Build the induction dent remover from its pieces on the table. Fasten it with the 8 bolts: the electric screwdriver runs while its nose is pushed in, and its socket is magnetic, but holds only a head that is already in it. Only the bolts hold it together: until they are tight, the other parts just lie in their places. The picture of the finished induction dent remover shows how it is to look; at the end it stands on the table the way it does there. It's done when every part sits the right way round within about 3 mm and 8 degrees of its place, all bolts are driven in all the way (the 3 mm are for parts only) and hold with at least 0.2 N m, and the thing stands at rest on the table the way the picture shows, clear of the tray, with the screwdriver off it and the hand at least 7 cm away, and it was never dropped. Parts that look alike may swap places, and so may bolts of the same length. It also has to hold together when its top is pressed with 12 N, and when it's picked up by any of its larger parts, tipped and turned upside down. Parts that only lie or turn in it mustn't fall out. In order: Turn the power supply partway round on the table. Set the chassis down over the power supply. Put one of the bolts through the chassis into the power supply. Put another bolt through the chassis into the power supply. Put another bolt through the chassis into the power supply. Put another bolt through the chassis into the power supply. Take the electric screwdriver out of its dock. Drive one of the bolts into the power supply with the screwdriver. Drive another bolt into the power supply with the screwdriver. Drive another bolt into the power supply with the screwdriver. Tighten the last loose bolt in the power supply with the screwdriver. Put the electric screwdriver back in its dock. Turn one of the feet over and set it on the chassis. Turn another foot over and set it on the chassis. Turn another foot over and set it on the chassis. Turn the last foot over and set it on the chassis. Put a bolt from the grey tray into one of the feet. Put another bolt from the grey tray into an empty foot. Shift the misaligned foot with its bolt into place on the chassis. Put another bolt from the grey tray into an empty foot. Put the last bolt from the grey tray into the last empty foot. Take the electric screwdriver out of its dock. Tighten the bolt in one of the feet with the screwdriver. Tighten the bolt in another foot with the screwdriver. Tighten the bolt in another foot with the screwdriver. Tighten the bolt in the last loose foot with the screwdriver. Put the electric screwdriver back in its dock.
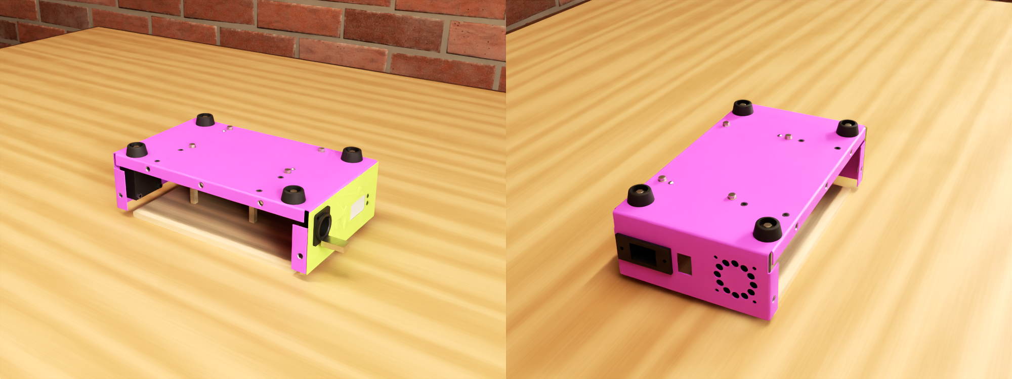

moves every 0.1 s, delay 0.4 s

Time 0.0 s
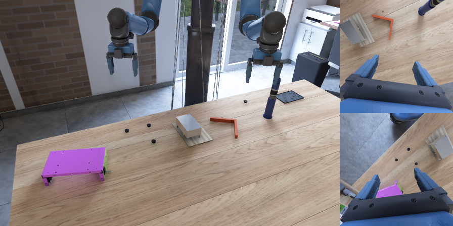C534 R455621504500600499599500485094e479585578 L595618482500600500599500486094e598583558

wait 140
B501497501
B504491503
R499500500 B507484505
B510477507
B513469509
B516463512
L497499500 B518458514
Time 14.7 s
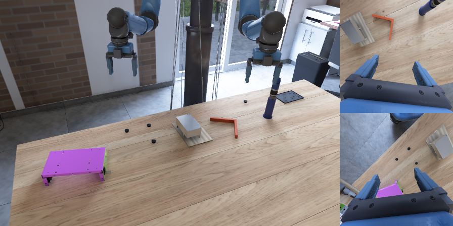C534 R454620503499600499599500486094e475585576 L593618482500600500599500487094e594583557

B521453515
B523448516
B524444518
B525442519
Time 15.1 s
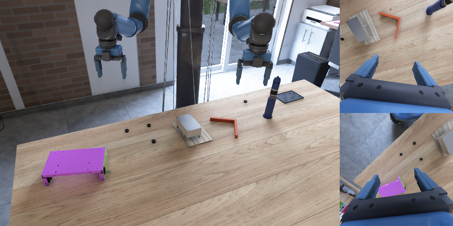C534 R441621494500600499599500490094e460585569 L581617478500600500600500491094e580583554

B527440519
B528437519
B528436520
B528438520
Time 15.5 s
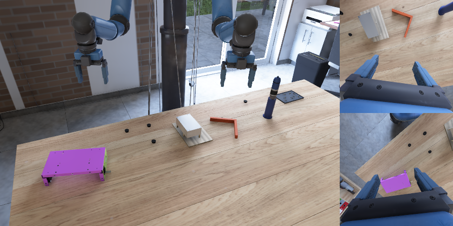C534 R423621481500600499600500495094e438585557 L564618473500600500600500496094e559584549

B527439520
B526441519
B525443518
B524447517
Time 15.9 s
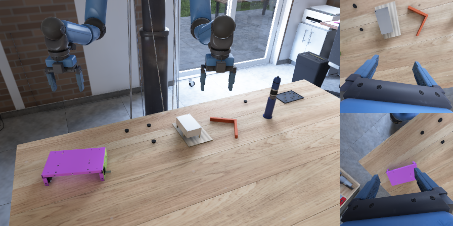C534 R405621467500600499600500501094e419585545 L546617466500600500600500501094e540584543

B521451516
B519456514
B517462512
B514468510
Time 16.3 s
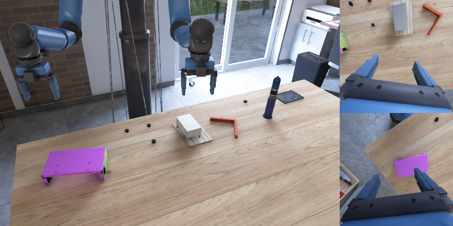C534 R385621449500600500600500507094e392585526 L526617458500600500600500508094e513584532

B511474508
B508481506
B505489504
B502495502
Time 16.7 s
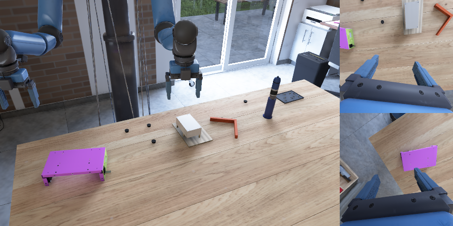C534 R375621438500600500599500511094e381585517 L515617452501600500599499511094e501584527

hold
hold
hold
hold
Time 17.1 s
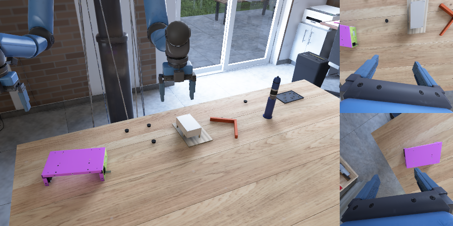C534 R370621434500600500599500512094e374585511 L511617449501600500599499513094e494584524

hold
hold
hold
hold
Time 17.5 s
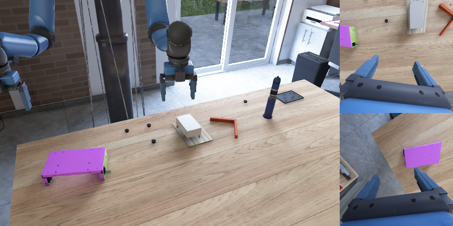C534 R371621434500600499599500512094e374585511 L512618450500600500599500513094e494584524

hold
hold
hold
hold
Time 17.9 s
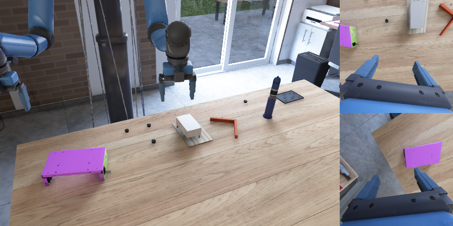C534 R371621434500600500599500512094e374585511 L511618450500600500599500513094e494584523

L501502502
L503506506500499500500
L505513513500498500500
L507521522500496500500
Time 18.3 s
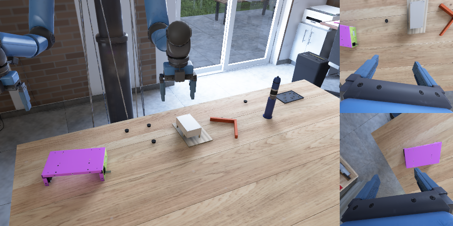C534 R371621434500600499599500512094e374585511 L511618450500600500599500513094e494584523

L509527528500495500500
L511530531500495501500
L512532532500494501500
L511533533500494500500
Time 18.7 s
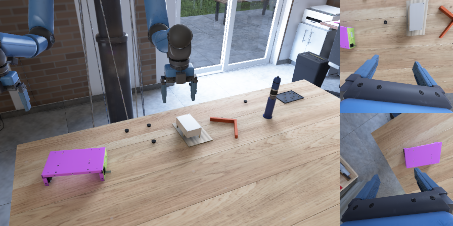C534 R371621434500600500599500512094e374585511 L513622454500600500599500515094e494585526

L511533534500494499500
L510534535500494500500
L509535536500493500500
L509534536500493499500
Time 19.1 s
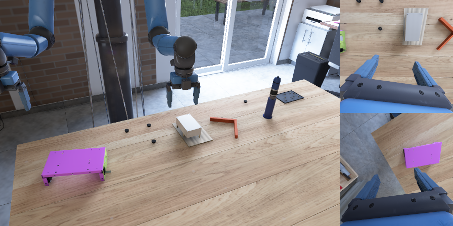C534 R371621434500600499599500512094e374585511 L518638470499600500597501525094e492593544

L509532533500494499500
L508529528500495500500
L507525520500497500500
L505520511500498500500
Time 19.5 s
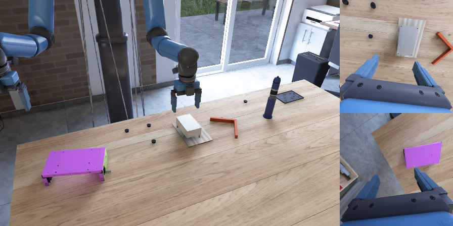C534 R371621434500600500599500512094e374585511 L522651484500600500594500534094e490596554

L503514504
L503508501
L502504500500500499500
hold
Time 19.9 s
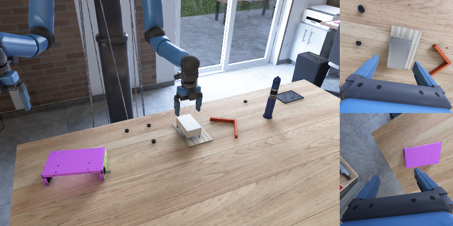C534 R371621434500600499599500512094e374585511 L525665495499600500592501540094e487597564

hold
hold
hold
hold
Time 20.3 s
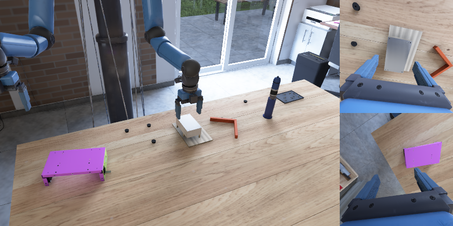C534 R371621434500600500599500512094e374585511 L526667495500600500592500540094e487597563

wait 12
L500502501
L501507501
L502512501
L502517500
L501521499
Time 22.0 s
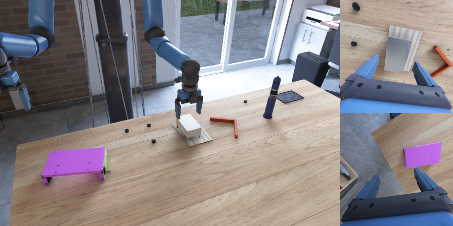C534 R371621434500600499599500512094e374585511 L526668495500600500592500540094e487597563

L500521499
L500519499
L500514500
L500508501
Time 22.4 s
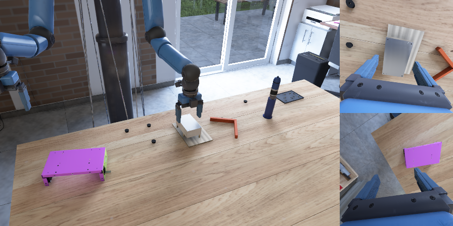C534 R371621434500600499599500512094e374585511 L526674495500600500592500540094e487597562

L500503501
hold
hold
L500500500500500500460
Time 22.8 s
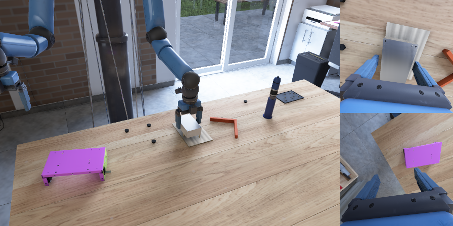C534 R371621434500600499599500512094e374585511 L526681495500600500592500540094e489597560

L500500500500500500460
L500500500500500500460
L500499500500500500460
L500499500500500500460
L500499500500500500490
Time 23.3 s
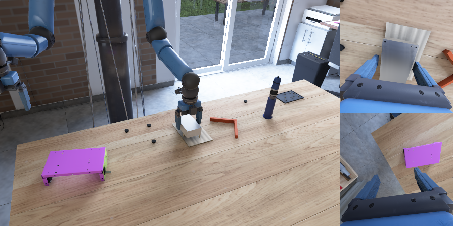C534 R371621434500600499599500512094e374585511 L526682495500600500592500540088e489597560

L500499500500500500490
L500499500500500500490
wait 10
L501496500
L501492500
L500486499500501500500
L499481500499503500500
L498480501499509500500
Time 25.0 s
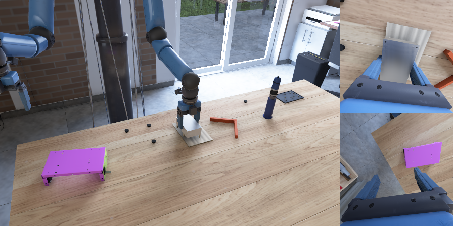C534 R371621434500600499599500512094e374585511 L526682495500600500592500540072e489597560

L496484502500516499500
L494491502500523499500
L493497502500528500500
L493497502500530500500
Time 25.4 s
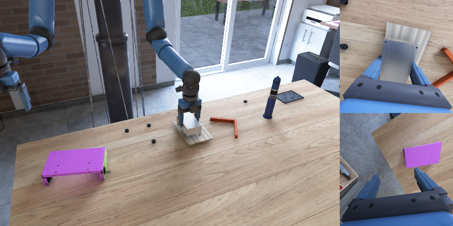C534 R371621434500600500599500512094e374585511 L526677495499600500593501536072e488597562

L492496502499530500500
L492496503499529500500
L493498503500528499500
L494502503500522499500
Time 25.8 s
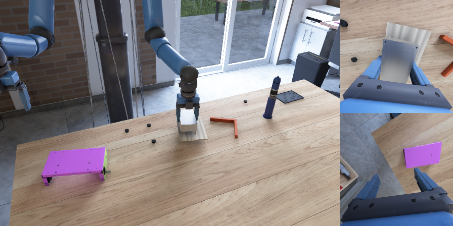C534 R371621434500600500599500512094e374585511 L524675496500600500600500505072e487597563

L496505502500514500500
L498508501500507500500
L500509500
L500507501
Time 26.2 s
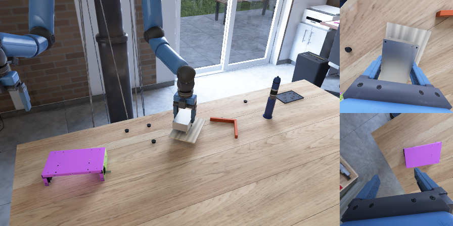C534 R371621434500600500599500512094e374585511 L521675497500600500591500460072e485598565

L500503502
L499500502
L499499501
L499498500
